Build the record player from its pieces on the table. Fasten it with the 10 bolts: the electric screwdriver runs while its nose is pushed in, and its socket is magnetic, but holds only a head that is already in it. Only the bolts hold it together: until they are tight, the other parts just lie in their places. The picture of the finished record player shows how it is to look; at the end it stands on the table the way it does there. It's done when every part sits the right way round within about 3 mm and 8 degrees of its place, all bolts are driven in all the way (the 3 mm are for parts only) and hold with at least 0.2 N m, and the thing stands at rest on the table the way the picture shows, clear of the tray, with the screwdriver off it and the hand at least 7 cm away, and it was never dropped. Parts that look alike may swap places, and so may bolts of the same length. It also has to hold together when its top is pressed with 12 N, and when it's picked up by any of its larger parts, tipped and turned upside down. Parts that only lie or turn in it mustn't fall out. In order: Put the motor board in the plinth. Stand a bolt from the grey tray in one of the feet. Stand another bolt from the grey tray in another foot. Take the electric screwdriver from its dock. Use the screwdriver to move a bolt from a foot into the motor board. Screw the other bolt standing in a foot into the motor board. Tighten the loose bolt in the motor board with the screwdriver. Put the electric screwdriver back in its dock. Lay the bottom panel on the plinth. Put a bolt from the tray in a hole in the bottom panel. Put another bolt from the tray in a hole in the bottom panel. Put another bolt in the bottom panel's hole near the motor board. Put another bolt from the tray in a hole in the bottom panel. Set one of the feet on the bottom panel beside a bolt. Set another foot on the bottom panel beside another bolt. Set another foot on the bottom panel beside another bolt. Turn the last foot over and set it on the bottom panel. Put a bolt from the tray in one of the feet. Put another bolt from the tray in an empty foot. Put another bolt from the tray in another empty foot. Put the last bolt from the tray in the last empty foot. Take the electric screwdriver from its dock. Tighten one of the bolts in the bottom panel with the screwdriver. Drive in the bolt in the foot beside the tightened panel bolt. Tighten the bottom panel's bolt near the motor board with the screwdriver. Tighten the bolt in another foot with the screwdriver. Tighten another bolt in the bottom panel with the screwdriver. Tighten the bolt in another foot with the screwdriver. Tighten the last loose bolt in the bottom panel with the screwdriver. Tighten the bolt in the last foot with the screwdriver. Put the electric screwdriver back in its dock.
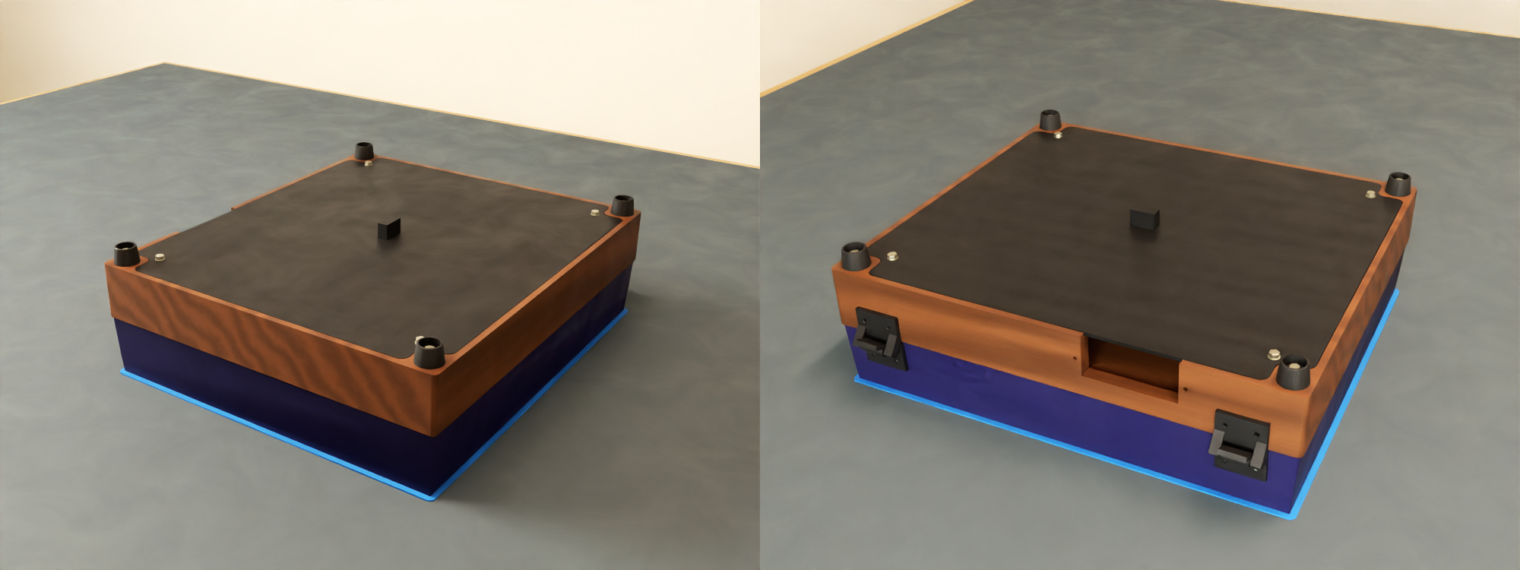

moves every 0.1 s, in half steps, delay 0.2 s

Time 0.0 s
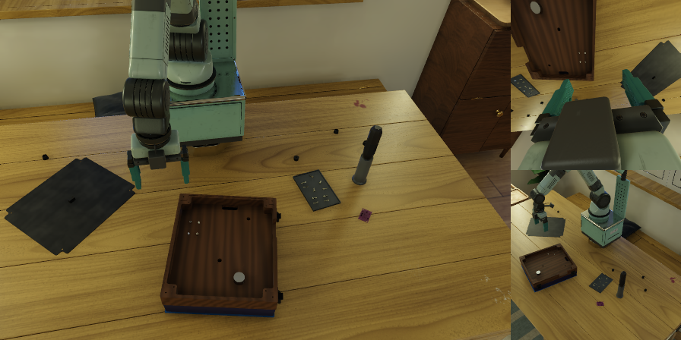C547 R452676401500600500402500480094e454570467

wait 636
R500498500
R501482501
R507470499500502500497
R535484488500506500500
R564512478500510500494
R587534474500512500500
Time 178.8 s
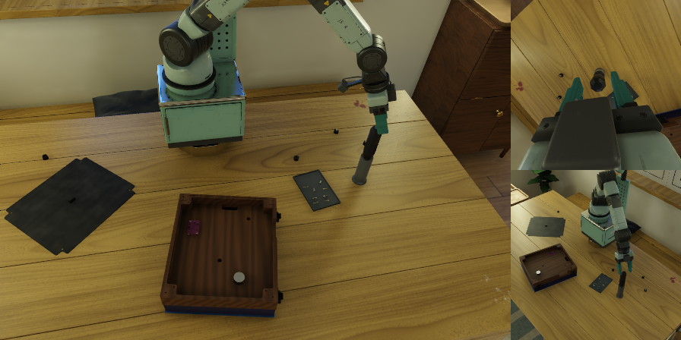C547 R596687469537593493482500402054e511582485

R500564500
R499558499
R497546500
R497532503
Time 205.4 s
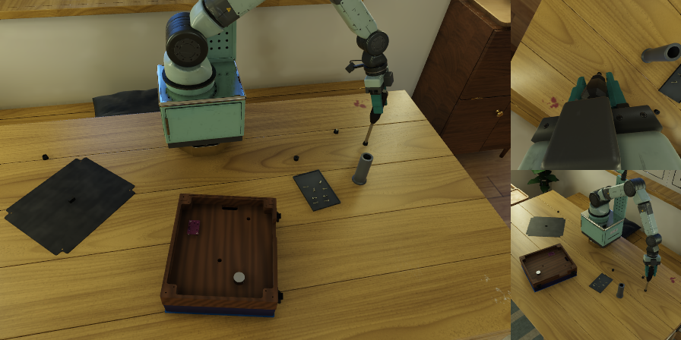C547 R609704511533593484453501412038e528595523

R501418501
R499402493
R496394477500504500500
R489404454500510500500
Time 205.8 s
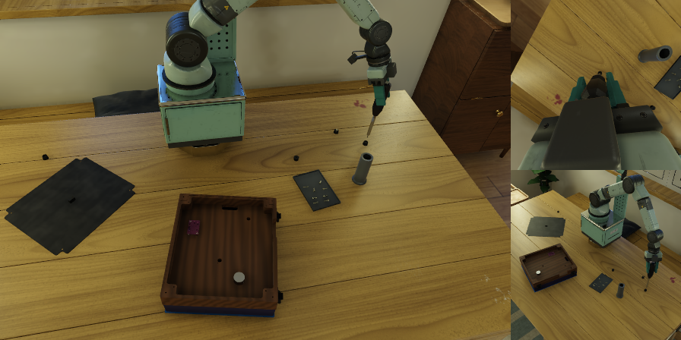C547 R609694511532593484453501412038e524590522

R483420430499514499500
R474444411499516499500
R468466403500520500500
R461482398500522500500
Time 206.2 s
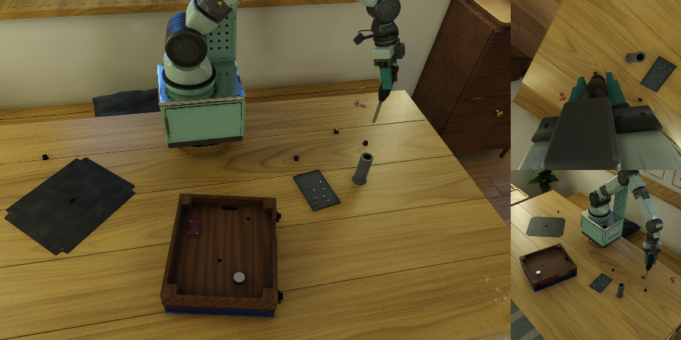C547 R607674502532593481448501415038e516581517

R457494397500522500500
R454500399500522500500
R448500402499522501500
R445498405499522501500
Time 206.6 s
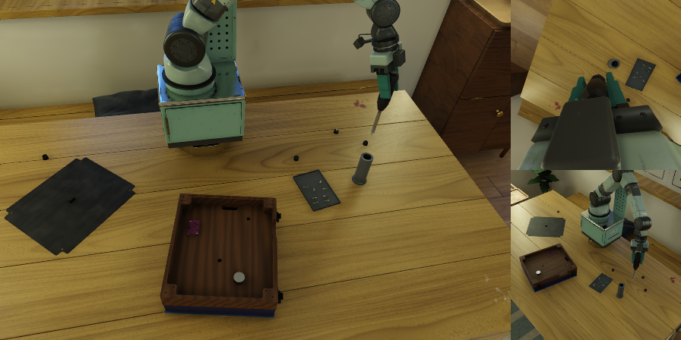C547 R599670482529593477436501423038e511577510

R442496407500522500500
R439496407500524500500
R433496410500524500500
R426498411499524501500
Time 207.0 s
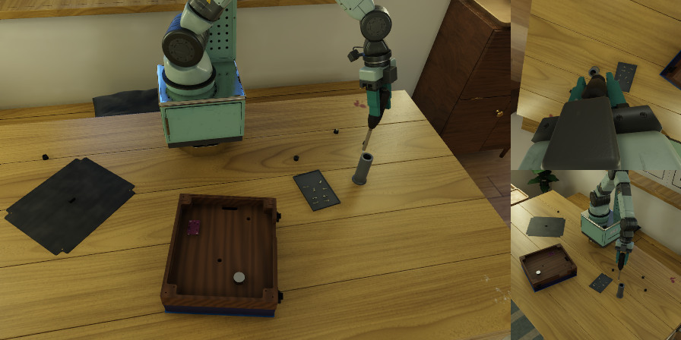C547 R588670462525593473425501434038e507575504

R423498419500524500500
R418498423500524500500
R417494424500524500500
R415496428499524501500
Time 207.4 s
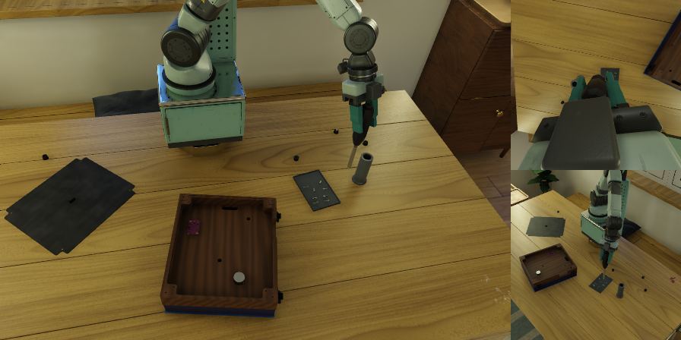C547 R573670444520593469414501448038e502572499

R412498431499524501500
R408498435500526500500
R406498442500526500500e475490490
R403496447500526500500
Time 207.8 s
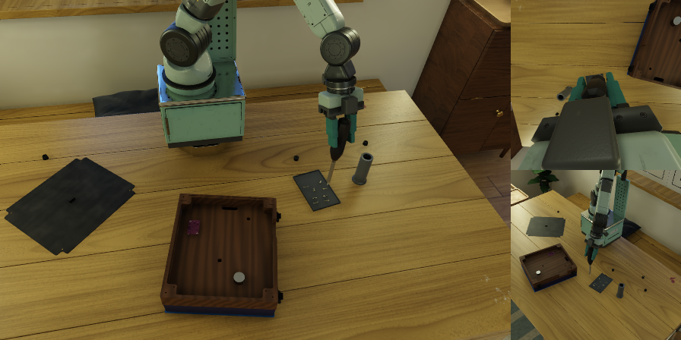C547 R555670429514593465407500464038e497570495

R401498454500524500500
R394496455500526500500
R395496462500526500500
R390498464500528503500
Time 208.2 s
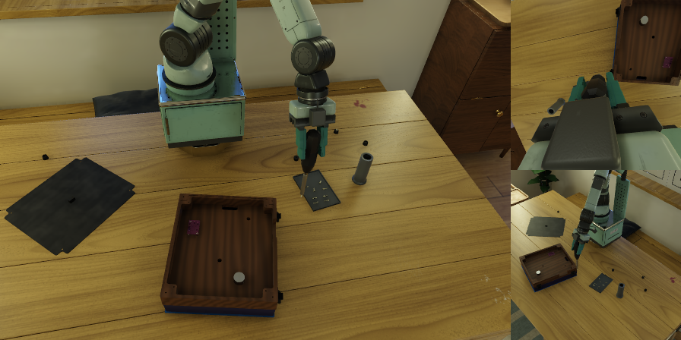C547 R535670418508593464402501481038e491568493

R392500465500528503500
R393502472500528500500
R392502481500528500500
R387500488500528500500
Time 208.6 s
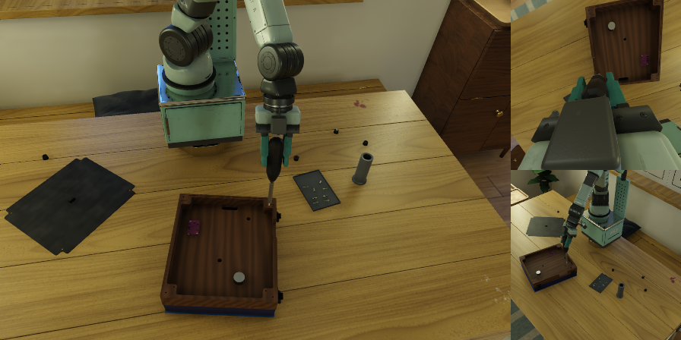C547 R513670410500593463400500501038e485566491

R387498493500528500500
R388496500500528500500
R389496505500530503500
R398500508500528503500
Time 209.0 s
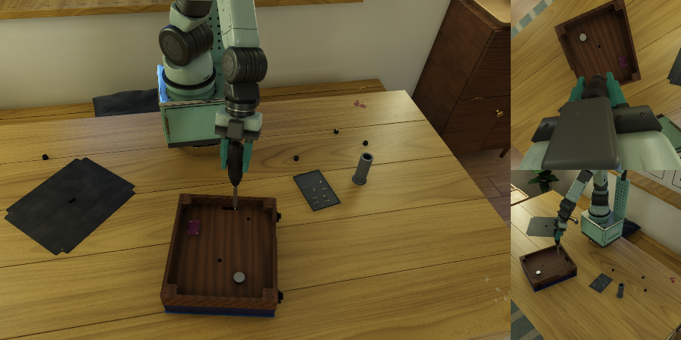C547 R490670408493593463402501520038e478564490

R410506510500524500500
R433514512500518500500
R457522509500512500500
R474528507
